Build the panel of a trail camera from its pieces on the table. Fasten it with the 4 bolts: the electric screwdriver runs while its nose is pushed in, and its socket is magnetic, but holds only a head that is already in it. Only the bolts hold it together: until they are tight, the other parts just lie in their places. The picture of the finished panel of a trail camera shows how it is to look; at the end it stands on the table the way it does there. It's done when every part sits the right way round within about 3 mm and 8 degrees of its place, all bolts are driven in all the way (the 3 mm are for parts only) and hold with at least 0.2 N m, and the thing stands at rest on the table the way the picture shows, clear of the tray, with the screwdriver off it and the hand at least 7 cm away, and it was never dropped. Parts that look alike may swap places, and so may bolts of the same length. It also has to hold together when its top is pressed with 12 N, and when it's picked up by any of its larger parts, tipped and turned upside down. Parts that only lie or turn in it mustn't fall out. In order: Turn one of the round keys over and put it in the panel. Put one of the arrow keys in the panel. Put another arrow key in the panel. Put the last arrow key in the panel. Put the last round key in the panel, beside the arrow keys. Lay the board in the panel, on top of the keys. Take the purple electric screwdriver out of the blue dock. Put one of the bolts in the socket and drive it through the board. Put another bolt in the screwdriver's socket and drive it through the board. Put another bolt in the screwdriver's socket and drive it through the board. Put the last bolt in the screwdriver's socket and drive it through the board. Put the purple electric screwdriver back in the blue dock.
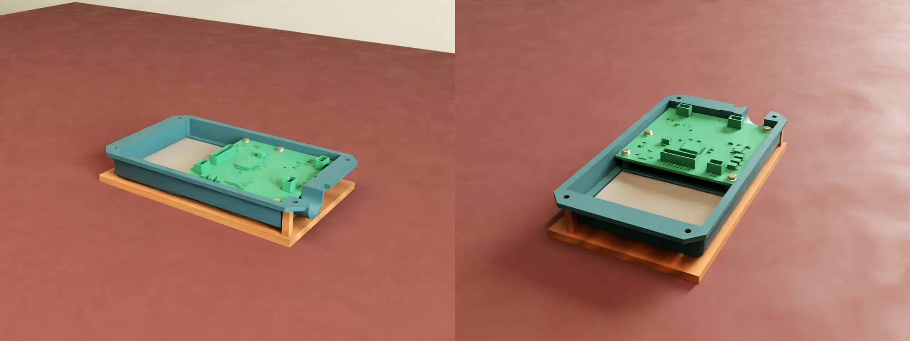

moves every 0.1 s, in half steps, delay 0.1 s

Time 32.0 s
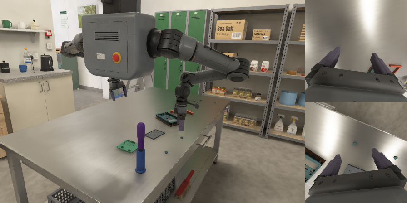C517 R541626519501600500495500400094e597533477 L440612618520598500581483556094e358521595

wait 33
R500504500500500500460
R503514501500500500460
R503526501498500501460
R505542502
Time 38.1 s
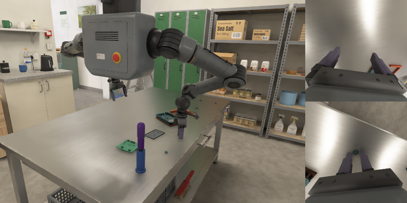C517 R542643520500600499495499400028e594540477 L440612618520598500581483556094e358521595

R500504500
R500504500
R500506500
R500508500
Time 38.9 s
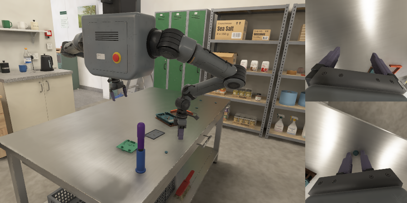C517 R542644520500600499495499400028e594541477 L440612618520598500581483556094e358521595

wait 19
R502496499
R502492499500500500497
R500494500
hold
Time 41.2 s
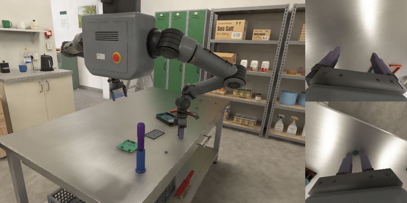C517 R543643520500600499495499400028e594540476 L440612617520598500581483556094e358521595

hold
R500500500500500500497
hold
R500500500500500500497
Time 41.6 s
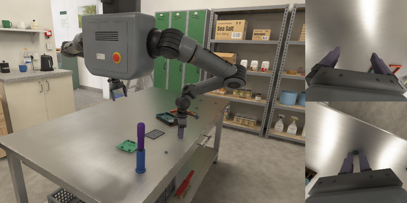C517 R543643520500600499495499400022e594540476 L440612618520598500581483556094e358521595

hold
R500500500500500500497
hold
R500500500500500500497
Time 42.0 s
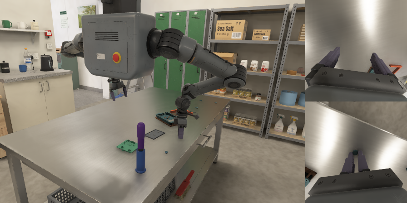C517 R543643520500600499495499400016e594540476 L440612618520598500581483556094e358521595

hold
R500500500500500500497
hold
R500500500500500500497
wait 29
R500498500 L502498499499500498460
R500490500 L506496499498502496460
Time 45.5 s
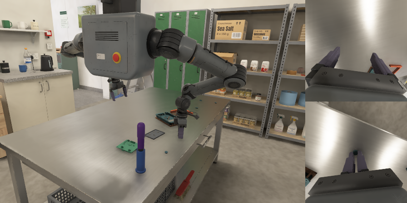C517 R543643520500600499495499400013e594540476 L440612617520598500581483556094e358521595

R499478503 L514492497496506491460
R498464505503498501500 L524486495493508486500
R493454512504498505500 L532478493490512480460
R485448520506496513500 L539474492487514473460
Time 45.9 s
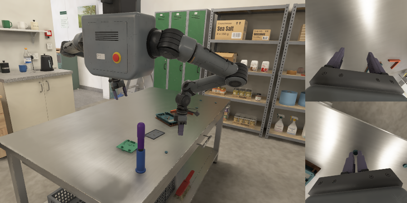C517 R542637521500600500496500400013e595538476 L444609617528596494582479553062e357520595

R480446532511494517500 L542472491487516469466
R473450544515490522500 L544470490487516469500
R468456553519490526500 L545468492488516470500
R464458560520490528500 L545468492489516468500
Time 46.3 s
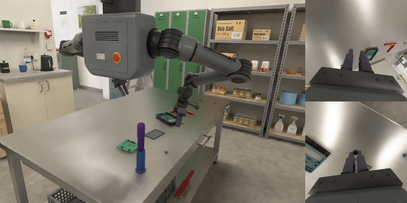C517 R537625529485598509501509400013e597534473 L453603614548586481582465546021e356519593

R464458560522488527500 L544468490489514468500
R463456560522488527500 L542468491489514468500
R464456560522490527500e504492494 L542468491489514468500
R467456560525490528500 L540468492491512467500
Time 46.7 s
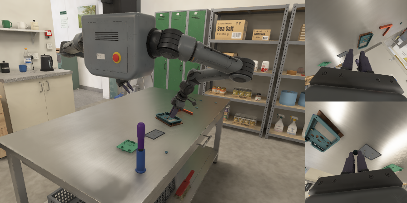C517 R528616542464591522505526404013e598532470 L463595612564570468576449540021e357520594

R469456560525490528500 L542466491491512467500
R468456558524492526500 L540468492491512467500
R464454560526492525500 L541466493490512465500
R466454559526492525500 L540466492491510464500
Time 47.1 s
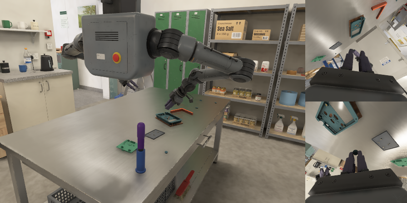C517 R521605555445576534505544411013e598532470 L472588610576549457564433537021e359524595

R466454559526492525500 L540466492492508466500
R466454559527494524500 L539466492491508464500
R465452557527494524500 L539466492491508464500
R466452554527494524500e492518520 L539468490492506466500
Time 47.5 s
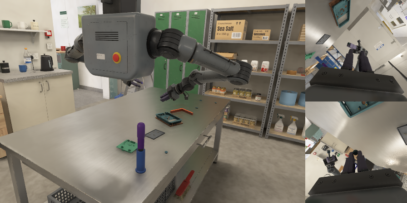C517 R513595568430556544500562421013e597536472 L481580609582524449547420538021e363529596

R467450556527496524500 L541470489494506470500
R470450557529496524500 L540476487495504476500
R470452557529496524500 L540482485496502482500
R470452557527498524500 L538490482497502488500e522518505
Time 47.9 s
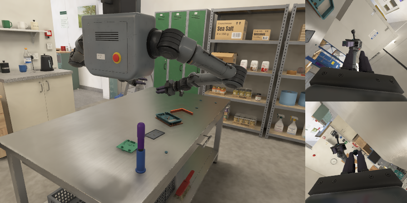C517 R506584581419531550490576436013e594541478 L490574606583504445531414540021e368537597

R471452554527500523500 L532496480
R474458548525500519500 L523498484
R479466539521500516500 L514502489
R485476525515500513500 L506500495
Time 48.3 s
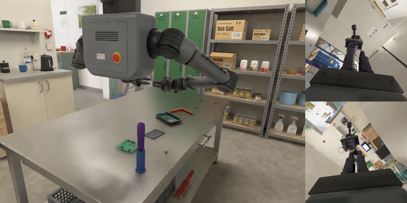C517 R500574592416508553477585452013e589548485 L497573602583501444528413541021e373540598

R492486515508500507500 L502500499
hold
R499498503501500502500
R500500500
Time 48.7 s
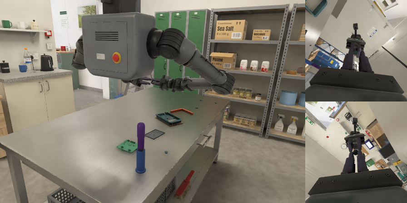C517 R498571595415501553473586456013e586551488 L497573602583501444528413541021e373540599

hold
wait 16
L502500499
L505502497
L509502496
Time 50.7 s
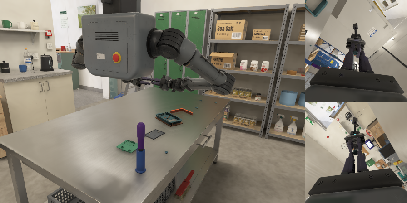C517 R498571595415500553473586456013e586551488 L497573602583501444528413541021e373540599

L509502496
L507500497
L506500495
L508500494
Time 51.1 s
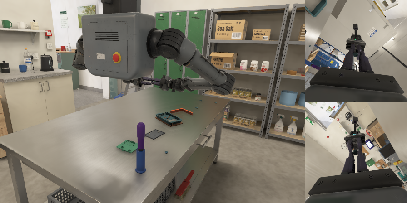C517 R498571595415500553473586456013e586551488 L499573601583501444528413541021e374541599

L509500496
L509500496
L507500497
L505500496
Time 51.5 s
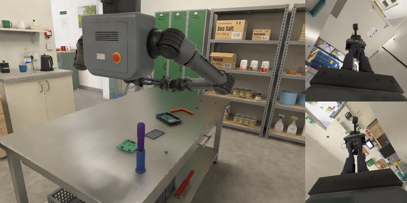C517 R498571595415500553473586456013e586551488 L501573600583501444528413541021e375542599

L503500496
L504500498
L504500498
hold
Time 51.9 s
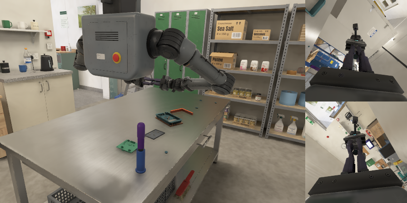C517 R498571595415500553473586456013e586551488 L502573599583501444528413541021e376542599

L501500497
hold
L503500496
hold
R500500500 L500500500
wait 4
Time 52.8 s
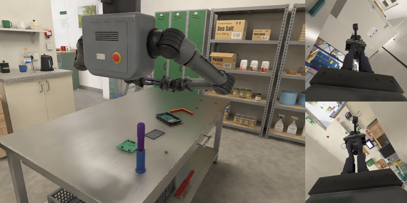C517 R498571595415500553473586456013e586551488 L502573599583501444528413541021e376543599

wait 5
L498500501
L498500501500500500497
L498500501
hold
hold
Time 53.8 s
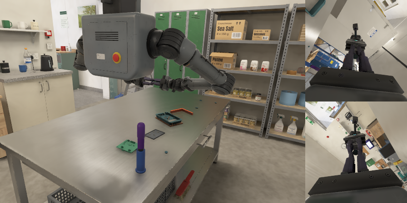C517 R498571595415500553473586456013e586551488 L502573599583501444528413541020e376542599

L500500500500500500497
hold
L500500500500500500497
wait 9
R500500500500500500515
hold
hold
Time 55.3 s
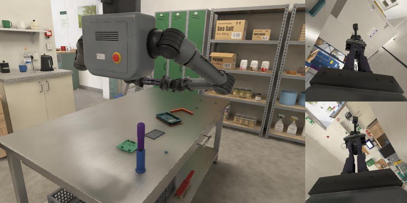C517 R498571595415500553473586456013e586551488 L502573599583501444528413541016e376542599

hold
hold
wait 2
R502500499
R504500498
